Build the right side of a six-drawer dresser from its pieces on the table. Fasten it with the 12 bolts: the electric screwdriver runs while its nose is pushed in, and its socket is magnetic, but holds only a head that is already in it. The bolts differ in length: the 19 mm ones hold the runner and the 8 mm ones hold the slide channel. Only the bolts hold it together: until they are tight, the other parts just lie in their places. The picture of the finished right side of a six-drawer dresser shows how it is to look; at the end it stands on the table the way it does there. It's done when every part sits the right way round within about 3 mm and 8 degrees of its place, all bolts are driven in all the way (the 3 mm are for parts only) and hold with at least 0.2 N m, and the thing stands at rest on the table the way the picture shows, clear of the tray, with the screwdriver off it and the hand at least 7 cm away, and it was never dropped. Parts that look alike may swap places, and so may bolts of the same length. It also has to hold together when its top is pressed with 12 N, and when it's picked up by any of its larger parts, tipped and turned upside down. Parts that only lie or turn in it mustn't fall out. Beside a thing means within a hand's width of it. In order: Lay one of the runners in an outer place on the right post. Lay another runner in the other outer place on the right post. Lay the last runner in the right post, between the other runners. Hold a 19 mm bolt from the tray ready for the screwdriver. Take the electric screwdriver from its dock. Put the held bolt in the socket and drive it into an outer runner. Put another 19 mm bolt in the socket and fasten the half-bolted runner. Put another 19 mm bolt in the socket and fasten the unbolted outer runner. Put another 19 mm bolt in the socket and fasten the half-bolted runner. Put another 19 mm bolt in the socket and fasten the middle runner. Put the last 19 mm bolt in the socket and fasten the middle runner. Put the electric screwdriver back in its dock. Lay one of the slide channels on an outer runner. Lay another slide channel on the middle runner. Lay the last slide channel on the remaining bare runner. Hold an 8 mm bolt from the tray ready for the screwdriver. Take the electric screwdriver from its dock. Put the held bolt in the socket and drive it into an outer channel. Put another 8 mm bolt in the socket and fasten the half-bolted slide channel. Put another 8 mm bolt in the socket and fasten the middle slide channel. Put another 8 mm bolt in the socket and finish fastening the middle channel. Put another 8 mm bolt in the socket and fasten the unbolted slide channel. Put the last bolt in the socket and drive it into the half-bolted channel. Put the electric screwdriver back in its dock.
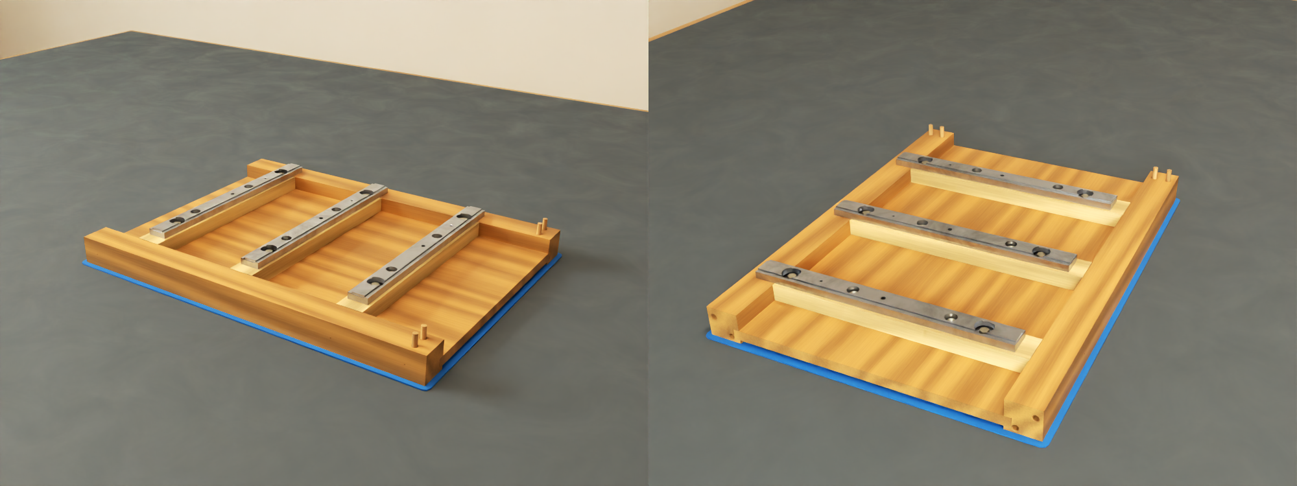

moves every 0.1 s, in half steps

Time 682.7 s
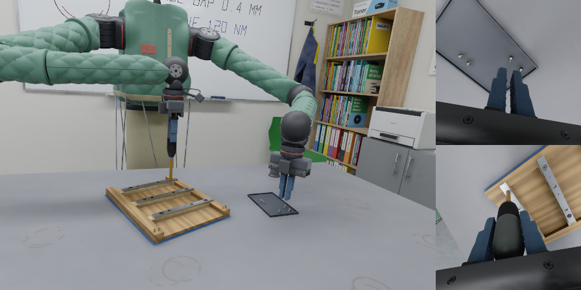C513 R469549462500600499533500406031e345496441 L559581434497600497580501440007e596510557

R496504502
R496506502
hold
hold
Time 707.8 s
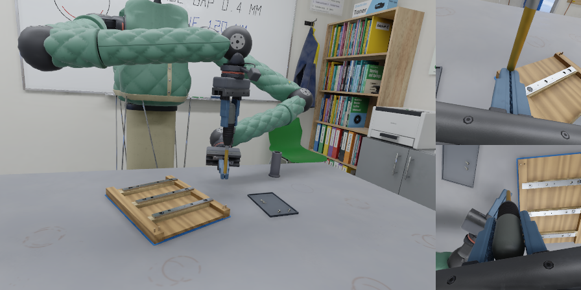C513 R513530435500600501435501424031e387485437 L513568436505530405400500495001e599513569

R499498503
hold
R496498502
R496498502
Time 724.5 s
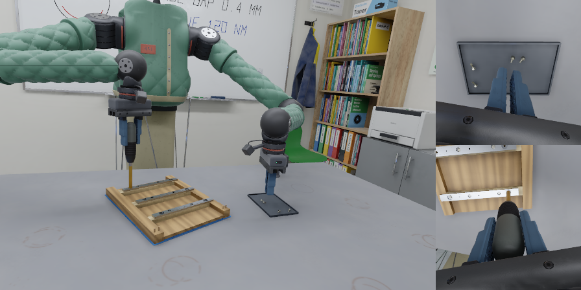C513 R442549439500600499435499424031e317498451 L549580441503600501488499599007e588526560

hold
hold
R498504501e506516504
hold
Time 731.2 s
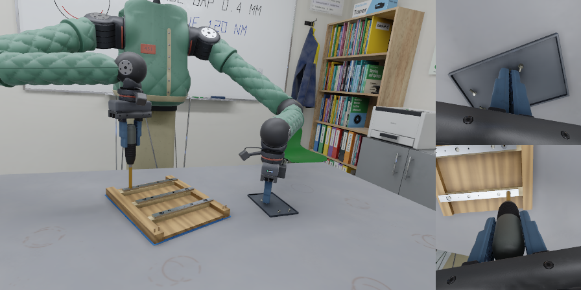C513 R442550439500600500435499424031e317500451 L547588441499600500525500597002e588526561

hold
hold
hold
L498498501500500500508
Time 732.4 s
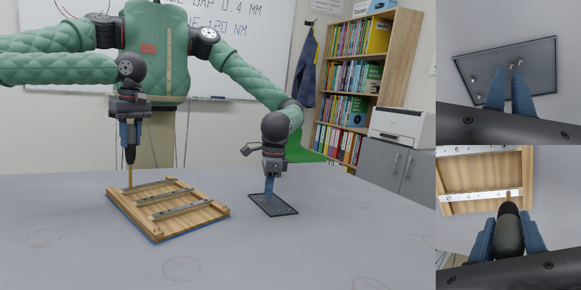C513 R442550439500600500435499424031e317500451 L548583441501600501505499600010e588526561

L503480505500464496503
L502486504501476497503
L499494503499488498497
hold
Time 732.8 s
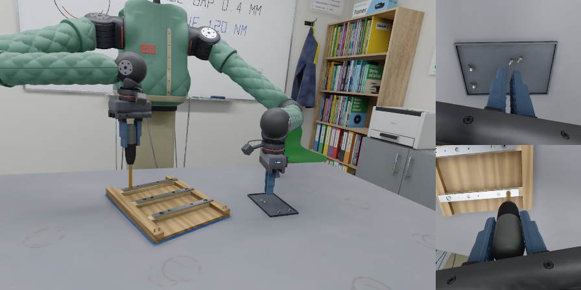C513 R442550439500600500435499424031e317500451 L548581442503600501490499599007e587527561

hold
hold
hold
hold
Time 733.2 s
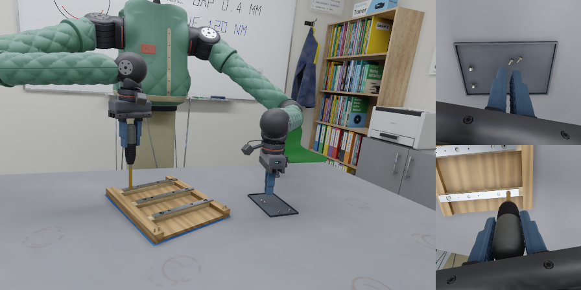C513 R442550439500600500435499424031e317500451 L548581442503600501490499599007e587527561

hold
hold
hold
hold
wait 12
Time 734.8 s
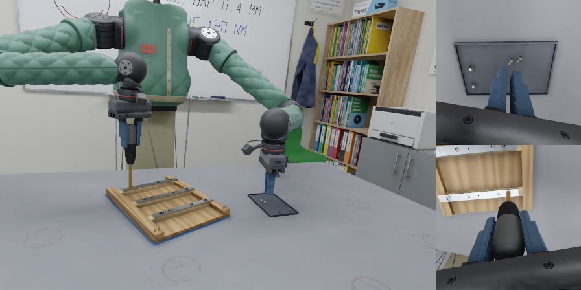C513 R442550439500600500435499424031e317500451 L548581442503600501490499599007e587527561

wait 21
L501498502500502500500
L503508501500518500500
L504522500500534500500
L503530501500530500500e498496490
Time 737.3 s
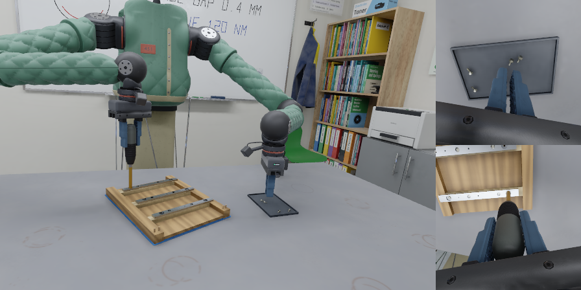C513 R442550439500600500435499424031e317500451 L549583442503600501502499600007e588527562

L501530502500518500500
L498522501500508500500
L496516502
L498508501
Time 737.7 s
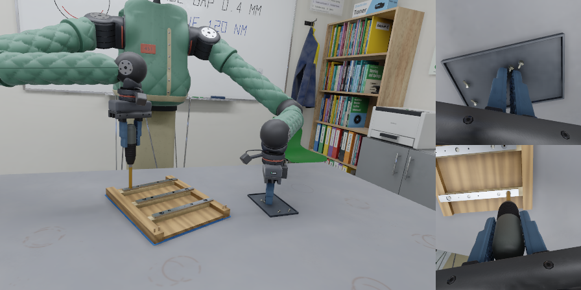C513 R442550439500600500435499424031e317500451 L549589442503600501511499599007e587527562

hold
hold
hold
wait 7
L499500503499500498504
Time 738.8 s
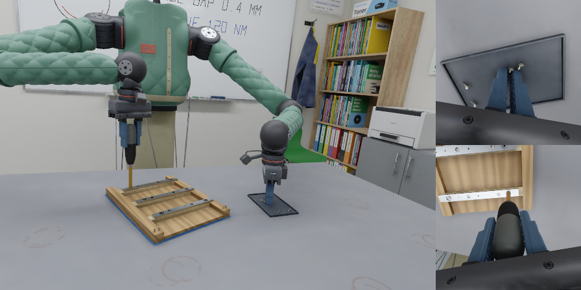C513 R442550439500600500435499424031e317500451 L549589442503600501511499599007e587527562

L499500503499500498504
L498500501500500500503
L498500501500498500493
hold
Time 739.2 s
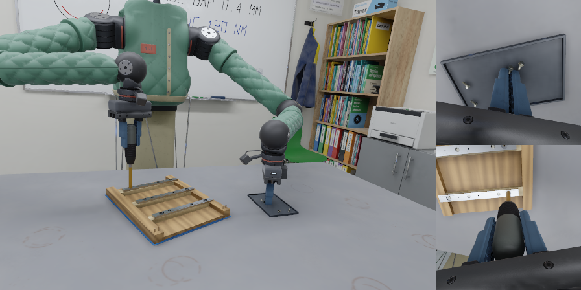C513 R442550439500600500435499424031e317500451 L549589442503600500510499599002e587527562

L499498503500500500500
hold
hold
hold
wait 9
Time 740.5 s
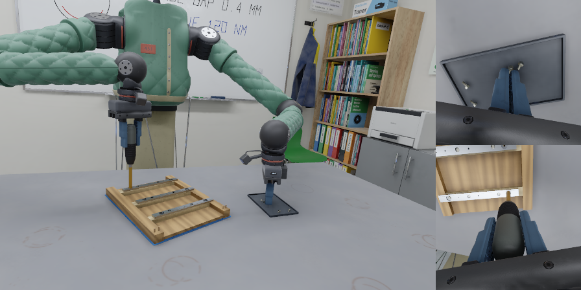C513 R442550439500600500435499424031e317500452 L549589442503600500511499599002e587527562

hold
hold
hold
hold
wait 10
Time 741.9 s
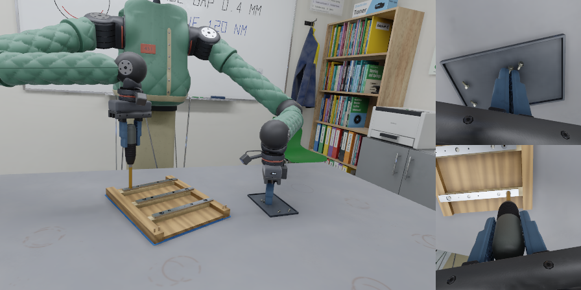C513 R442550439500600500435499424031e317500452 L549589442503600500511499599002e587527562

hold
hold
hold
hold
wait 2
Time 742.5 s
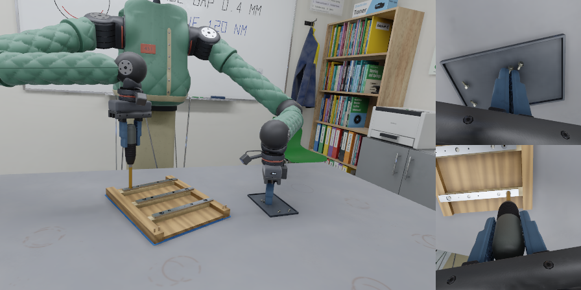C513 R442550439500600500435499424031e317500451 L549589442503600500511499599002e587527562

hold
hold
hold
hold
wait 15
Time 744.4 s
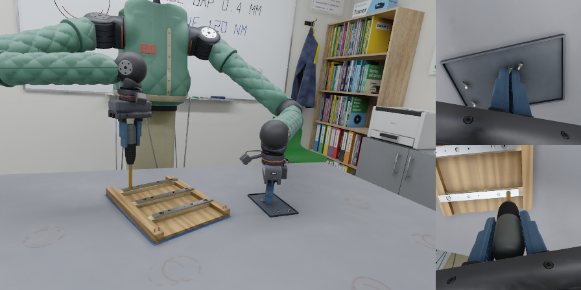C513 R442550439500600500435499424031e317500451 L549589442503600500511499599002e587527562

hold
hold
hold
hold
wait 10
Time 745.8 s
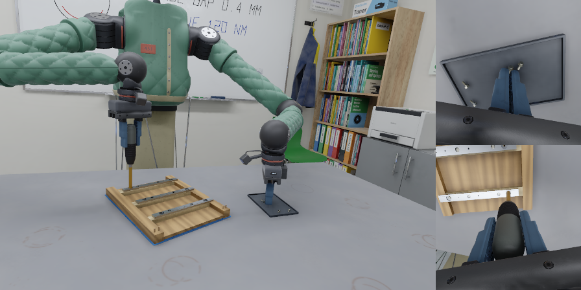C513 R442550439500600500435499424031e317500452 L549589442503600500511499599002e587527562

hold
hold
hold
hold
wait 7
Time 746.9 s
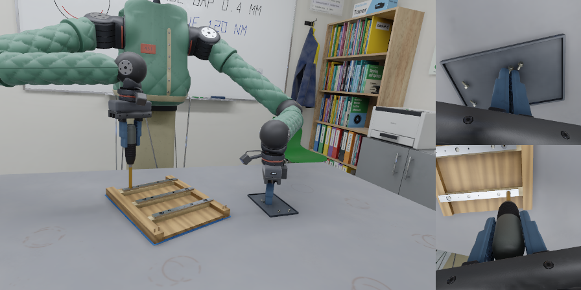C513 R442550439500600500435499424031e317500452 L549589442503600500511499599002e587527562

hold
hold
hold
hold
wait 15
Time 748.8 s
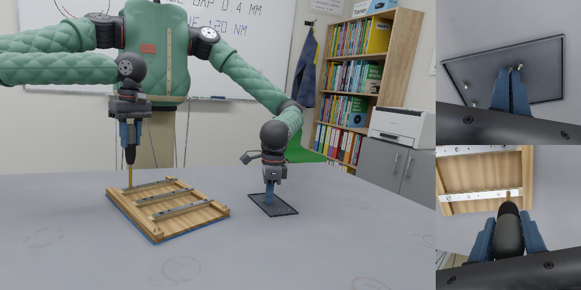C513 R442550439500600500435499424031e317500452 L549589442503600500511499599002e587527562

hold
hold
hold
hold
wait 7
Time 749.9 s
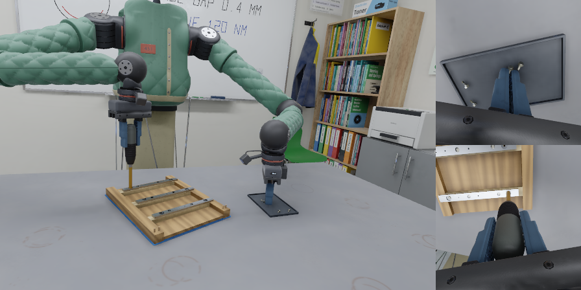C513 R442550439500600500435499424031e317500452 L549589442503600500511499599002e587527562

hold
hold
hold
hold
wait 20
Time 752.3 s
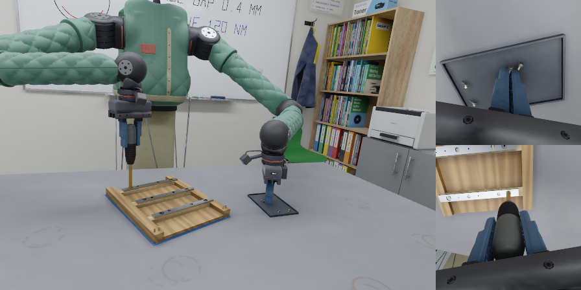C513 R442550439500600500435499424031e317500452 L549589442503600500511499599002e587527562

hold
hold
hold
hold
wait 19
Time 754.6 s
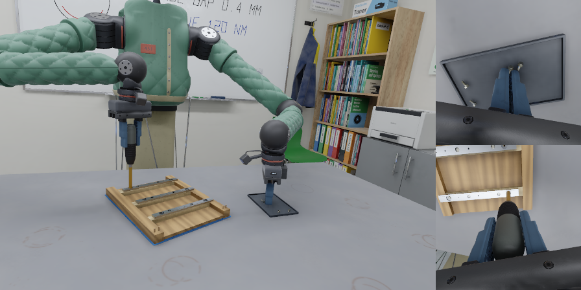C513 R442550439500600500435499424031e317500452 L549589442503600500511499599002e587527562

hold
hold
hold
hold
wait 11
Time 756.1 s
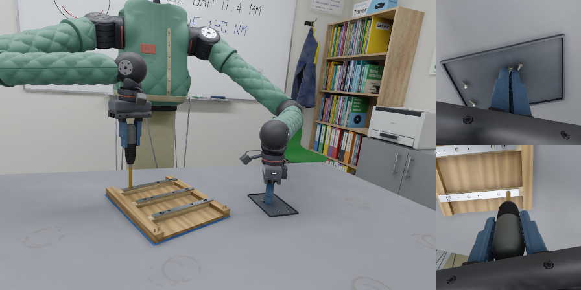C513 R442550439500600500435499424031e317500452 L549589442503600500511499599002e587527562

hold
hold
hold
hold
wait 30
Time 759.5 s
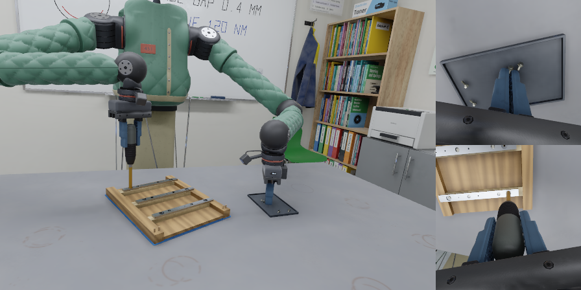C513 R442550439500600500435499424031e317500452 L549589442503600500511499599002e587527562

hold
hold
hold
hold
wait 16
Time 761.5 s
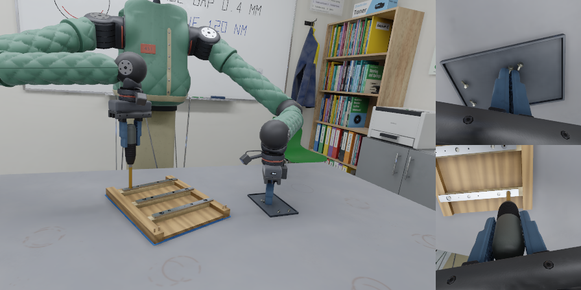C513 R442550439500600500435499424031e317500452 L549589442503600500511499599002e587527562

hold
hold
hold
hold
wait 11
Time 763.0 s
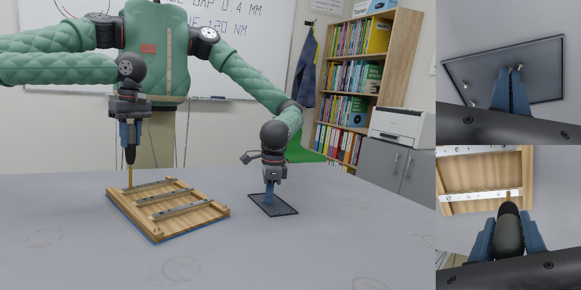C513 R442550439500600500435499424031e317500452 L549589442503600500511499599002e587527562

hold
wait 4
L498498501e503486483
Le514466478
Le519456475
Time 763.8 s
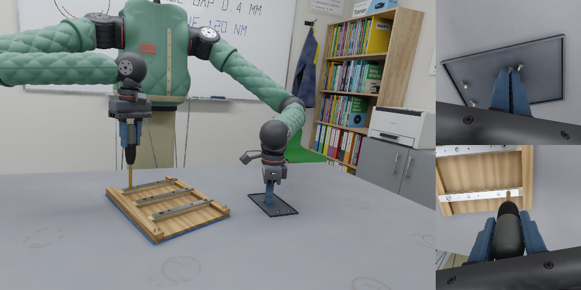C513 R442550439500600499435499424031e317500451 L549589442503600500511499599002e589524561

Le517456474
Le515456475
Le512454474
Le512456474
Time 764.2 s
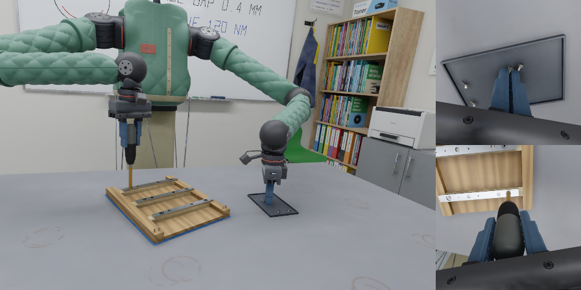C513 R442550439500600499435499424031e317500452 L549589442503600500511499599002e594513557

hold
hold
hold
hold
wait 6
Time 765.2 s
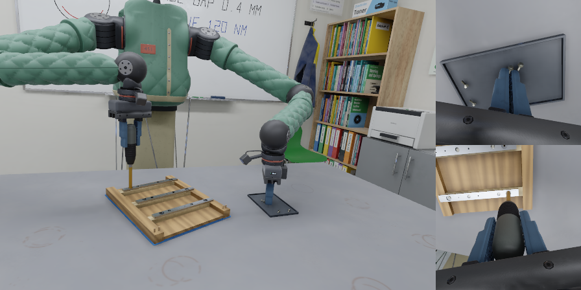C513 R442550439500600500435499424031e317500451 L549589442503600500510499599002e596510556

R498498501 L498478501
R499486503 L496456502e501484488
R499468503 L488450499498496514500
R502452504 L477460498497494530500
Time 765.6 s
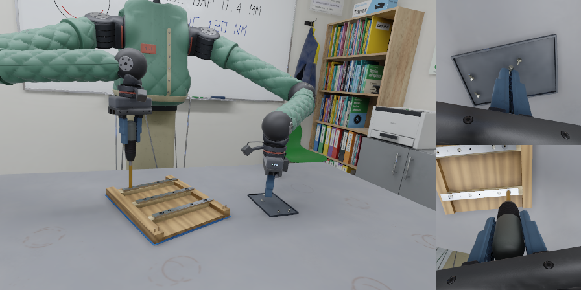C513 R443546439500600500435499424031e317499451 L548582441496600500509501600002e597507557

R525442501 L471474500496492542500
R556448502 L471480499494490547500
R582458501 L470482497493490550500
R593468500 L469482495495490549500
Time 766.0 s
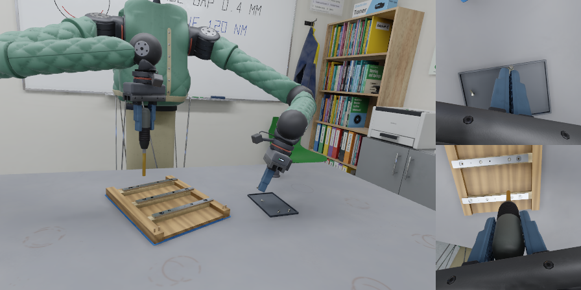C513 R455537439500600500435500424031e328497446 L541578441463593494501506600002e598511564

R599472499 L469482495497490550500
R598474500 L469480495497492550500e486534509
R596476501 L465478497497492550500
R597474498 L466474498497492550500
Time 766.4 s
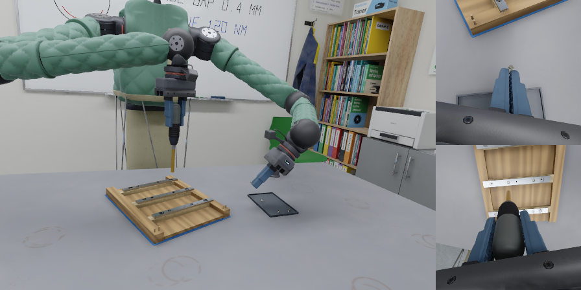C513 R477532439499600500435499424031e350496441 L535574439433574490492506599002e597517568

R597472498 L466474498499494549500
R596474501 L470476497499494549500
R596474501 L469478495501494548500
R598474500 L474478497502496546500
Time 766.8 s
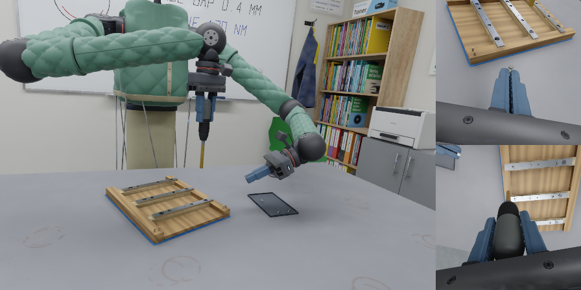C513 R498527438499600500435499424031e371494438 L529569438412546486486502599002e592527571

R597474503 L477480498500498538500
R597474503 L482484500499498527500
R595474504 L487490500501498515500
R591474501
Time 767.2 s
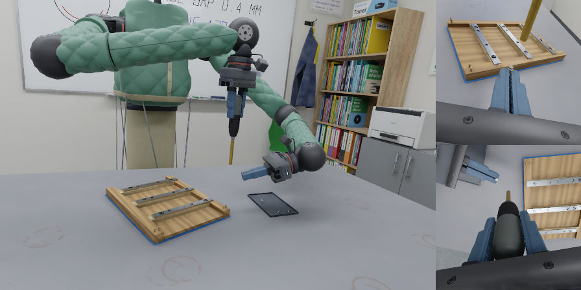C513 R519523438499600500435499424031e392489439 L526567438406530485484499599002e587534572

R564494499
R530518499
R504522500
hold
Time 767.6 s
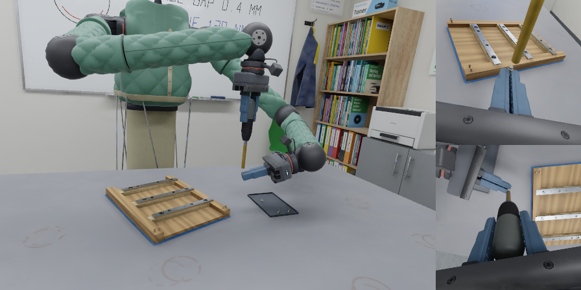C513 R526526438500600500435500424031e401489441 L526567438406530485484499599002e587534572

hold
L499496503
L499496503498500501500
R498496501
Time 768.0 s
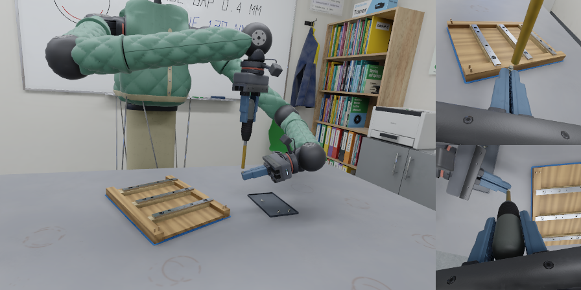C513 R526526438500600500435499424031e401489441 L526567438406530485484500599002e587534572

hold
hold
hold
hold
hold
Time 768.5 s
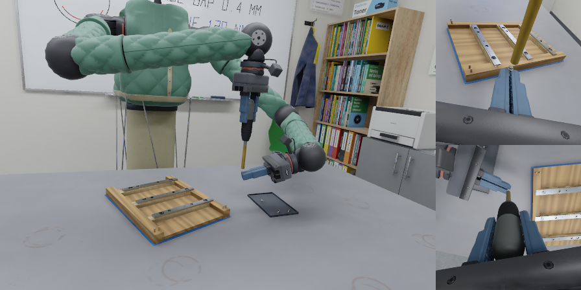C513 R526526438500600500435499424031e401489441 L526567438406530485484500599002e587534572

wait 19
R497496499
R497502499
R497508499
R496510502
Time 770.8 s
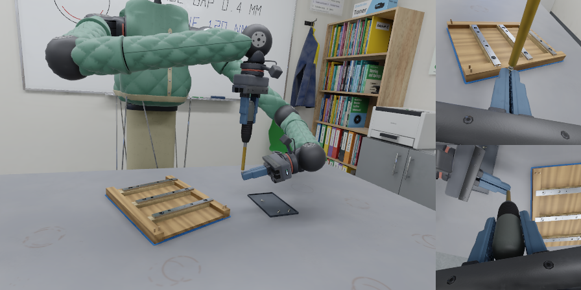C513 R526527438500600500435499424031e401490441 L526567438406530485484500599002e587534572

R497502504
hold
R496492502
R496494502
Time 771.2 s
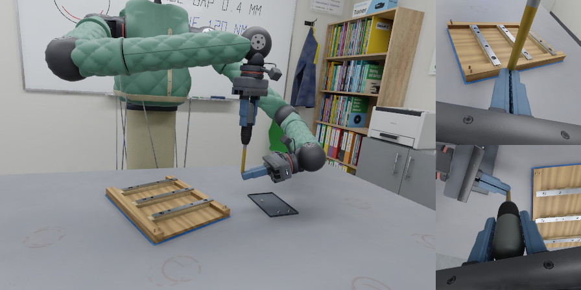C513 R526528438500600499435499424031e400490441 L526567438406529485484500599002e587534572

R497498499
hold
R498498501
R497498504
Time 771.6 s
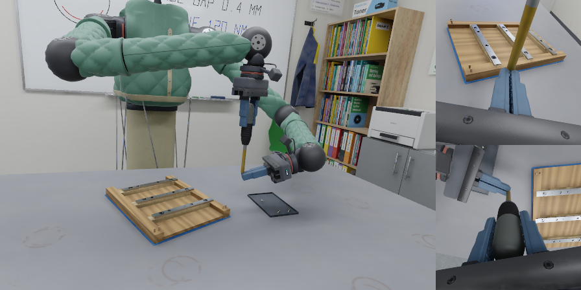C513 R526529437500600500435500424031e401490441 L526567438406530485484500599002e587534572

hold
hold
hold
hold
Re506476495
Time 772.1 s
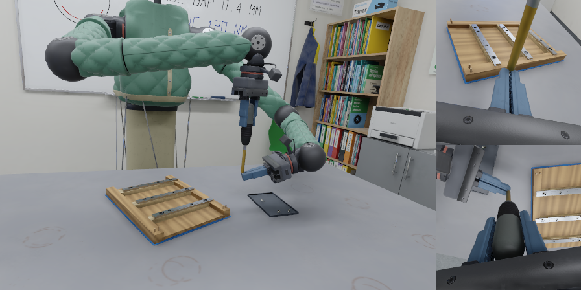C513 R526529438500600500435500424031e400490441 L526567438406530485484500599002e587534572

hold
hold
hold
R498498501
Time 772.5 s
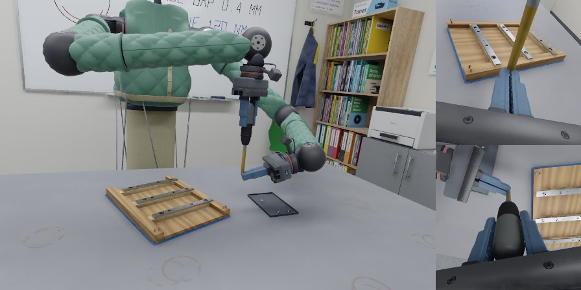C513 R526529438500600500435500424031e400487440 L526567438406530485484500599002e587534572

hold
hold
R496496502
hold
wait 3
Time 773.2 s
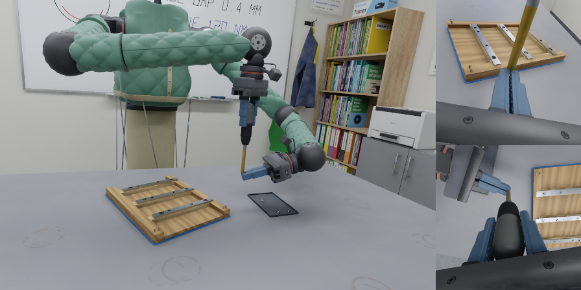C513 R526529438500600500435500424031e400487440 L526567438406530485484500599002e587534572

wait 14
L498496501500500500514
L498496501500500500507
hold
hold
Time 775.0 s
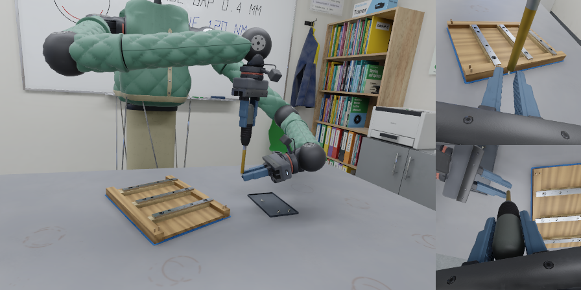C513 R526529437500600500435499424031e400487440 L526567438406530485484500599015e587534572

hold
hold
L502496504
L523490507
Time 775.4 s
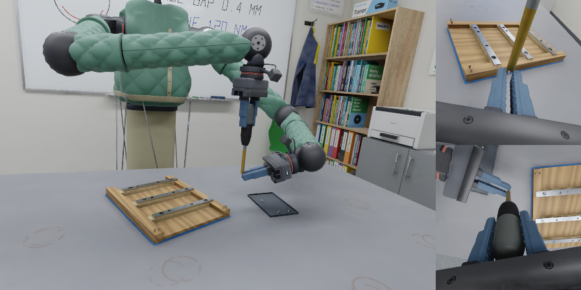C513 R526529437500600500435499424031e400487440 L526567438406530485484500599007e587534572

R493496503 L545486512500500496500e510480493
R470500503 L541494512499502479500
R440504504 L524506509499504461500
R412514511 L514512507499504452500
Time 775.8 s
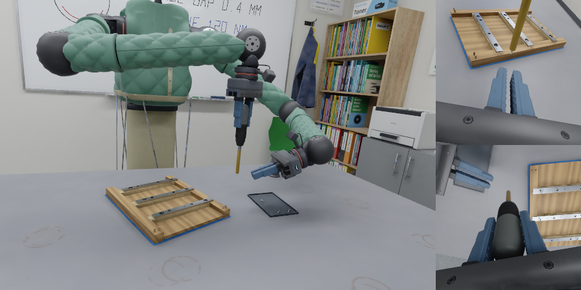C513 R520530438500600499435499424031e394488439 L534567440411543486486502599007e592527573

R398522518 L514510507497506448500
R391528523 L515512508498506445500
R395528526 L517512507501508446500
R397526527 L520512508501508446500
